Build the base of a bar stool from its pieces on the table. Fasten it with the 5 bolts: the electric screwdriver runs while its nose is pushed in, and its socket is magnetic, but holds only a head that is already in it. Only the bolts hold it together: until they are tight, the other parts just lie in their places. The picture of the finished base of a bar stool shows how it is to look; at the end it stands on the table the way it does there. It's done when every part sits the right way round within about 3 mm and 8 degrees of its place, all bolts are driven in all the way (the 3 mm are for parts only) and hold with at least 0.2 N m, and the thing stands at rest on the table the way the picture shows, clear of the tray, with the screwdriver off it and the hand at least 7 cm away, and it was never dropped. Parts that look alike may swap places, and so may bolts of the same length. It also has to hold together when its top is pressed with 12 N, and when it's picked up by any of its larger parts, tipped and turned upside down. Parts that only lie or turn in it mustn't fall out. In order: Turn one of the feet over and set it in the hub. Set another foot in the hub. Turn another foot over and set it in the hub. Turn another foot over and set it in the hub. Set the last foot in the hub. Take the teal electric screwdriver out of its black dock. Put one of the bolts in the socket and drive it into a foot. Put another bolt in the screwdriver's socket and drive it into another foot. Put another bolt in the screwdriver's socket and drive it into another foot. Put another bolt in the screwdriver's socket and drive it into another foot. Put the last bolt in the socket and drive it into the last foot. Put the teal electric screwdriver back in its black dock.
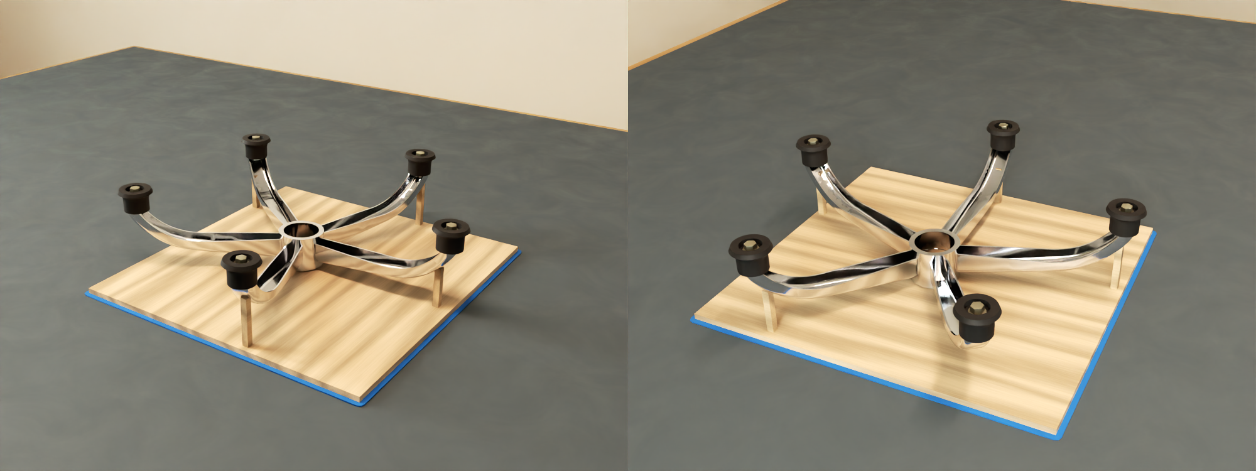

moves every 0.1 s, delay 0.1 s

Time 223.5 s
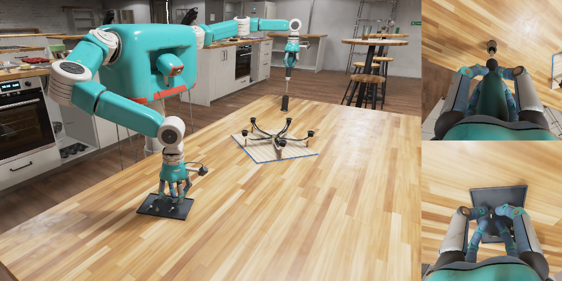C524 R473620415500600500412500452022t500482623i517500623m500518623r482500623e407536423 L612559650500600500563500422026t500517623i516500622m500478622r477500623e540506659

R502501500 Lt499480488i472499480m496531481r534499478
R500503501 Lt499480488i472499480m496531481r534499478
R499504501 Lt499480488i472499480m496531481r534499478
R500504501 Lt499480488i472499480m496531481r534499478
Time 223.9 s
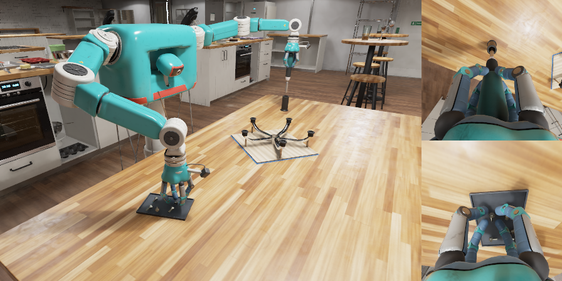C524 R474622415500600500412500452022t500482623i517500623m500518623r482500623e408537423 L612559650500600500563500422026t500517623i516500622m500478622r477500623e540506659

R500503500 Lt499480488i472499480m496531481r534499478
R499502499 Lt499480488i472499480m496531481r534499478
Lt499480488i472499480m496531481r534499478
R499498500 Lt499480488i472499480m496531481r534499478
Lt499480488i472499480m496531481r534499478
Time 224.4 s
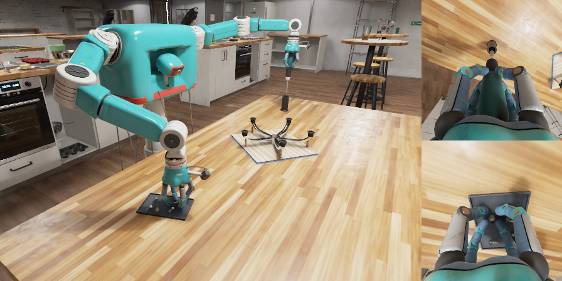C524 R474623414500600500412500452022t500482623i517500623m500518623r483500623e409538424 L612559650500600500563500422026t500517623i516500622m500478622r477500623e540506659

Rr499500500 Lt499480488i472499480m496531481r534499478
Lt499480488i472499480m496531481r534499478
Lt499480488i472499480m495531481r534499478
Lt499480488i472499480m495531481r534499478
Lt499480488i472499480m495531481r534499478
Lt499480488i472499480m495531481r534499478
Lt499480488i472499480m495531481r534499478
Lt499480488i472499480m495531481r534499478
Lt499480488i472499481m495531481r534499478
Lt499480488i472499481m495531481r534499478
Lt499480488i472499481m495531481r534499478
Lt499480488i472499481m495531481r534499478
Lt499480488i472499481m495531481r534499478
R499499501 Lt499480488i472499481m495531481r534499478
R498499500 Lt499480488i472499481m495531481r534499478
R498499500t500505500i495500500m500495500r505500500 Lt499480488i472499481m495531481r534499478
Lt499480488i472499481m495531481r534499478
Rt500505500i495500500m500495500r505500500 Lt499480488i472499481m495531481r534499478
Rt500505500i495500500m500495500r505500500 Lt499480488i472499481m495531481r534499478
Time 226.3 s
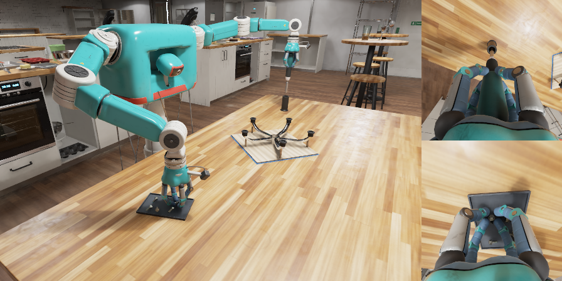C524 R474623414500600500412500452015t500486623i514500623m500514623r486500623e409538424 L612559650500600500563500422026t500517623i516500622m500478622r477500623e540506659

Rt500505500i495500500m500495500r505500500 Lt499480488i472499481m495531481r534499478
Rt500505500i495500500m500495500r505500500 Lt499480488i472499481m495531481r534499478
Rt500500499i494500500m500499500r501500500 Lt499480488i472499481m495531481r534499478
Rt500503498i495500497m500495497r505500497 Lt499480488i472499481m495531481r534499478
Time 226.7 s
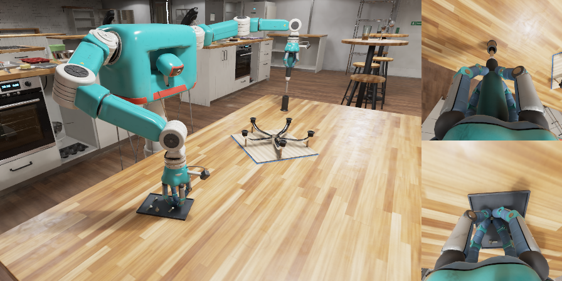C524 R474623414500600500412500452008t500490624i510500624m500511624r489500624e409538424 L612559650500600500563500422026t500517623i516500622m500478622r477500623e540506659

Rt500505497i494500496m500493496r507500496 Lt499480488i472499481m495531481r534499478
L499497500t499480488i472499481m495531481r534499478
Rt500504498 Lt499480488i472499481m495531481r534499478
Rr506500497 Lt499480488i472499481m495531481r534499478
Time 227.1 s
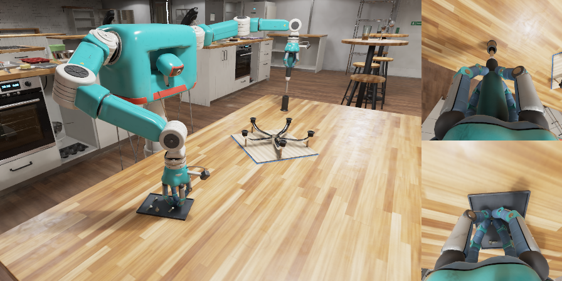C524 R474623414500600500412500452006t500491623i510500623m500510623r489500623e409538424 L612559650500600500563500422026t500517623i516500622m500478622r477500623e540506659

Lt499480488i472499481m495531481r534499478
Lt499480488i472499481m495531481r534499478
Lt499480488i472499481m495531481r534499478
Rt500503499 Lt499480488i472499481m495531481r534499478
Lt499480488i472499481m495531481r534499478
Lt499480488i472499481m495531481r534499478
Lt499480488i473499481m495531481r534499478
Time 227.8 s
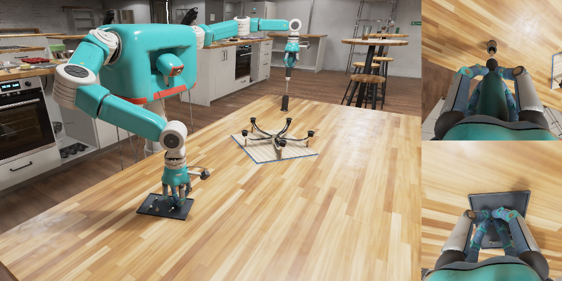C524 R474623414500600500412500452006t500491623i510500623m500510623r489500623e409538424 L612559650500600500563500422026t500517623i516500622m500478622r477500623e540506659

Lt499480488i473499481m495531481r534499478
Lt499480488i473499481m495531481r534499478
Lt499480488i473499481m495531481r534499478
Lt499480488i473499481m495531481r534499478
Lt499480488i473499481m495531481r534499478
Lt499480488i473499481m495531481r534499478
Lt499480488i473499481m495531481r534499478
Lt499480488i473499481m495531481r534499478
Lt499480488i473499481m495531481r534499478
Lt499480488i473499481m495531481r534499478
Rm499495497 Lt499480488i473499481m495531481r534499478
Rm499495497 Lt499480488i473499481m495531481r534499478
Lt499480488i473499481m495531481r534499478
Rm499495498 Lt499480488i473499481m495531481r534499478
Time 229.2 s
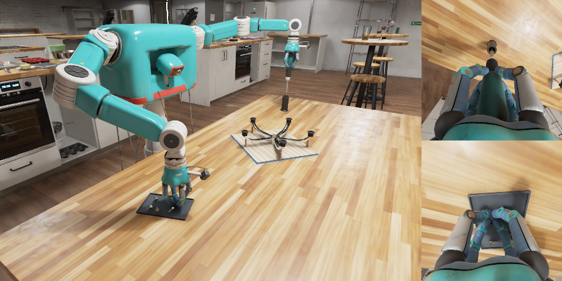C524 R474623414500600500412500452006t500491623i510500623m500510623r489500623e409538424 L612559650500600500563500422026t500517623i516500622m500478622r477500623e540506659

Rm499495498 Lt499480488i473499481m495531481r534499478
Rm499495498 Lt499480488i473499481m495531481r534499478
Rm499494498 Lt499480488i473499481m495531481r534499478
Rm499494498 Lt499480488i473499481m495531481r534499478
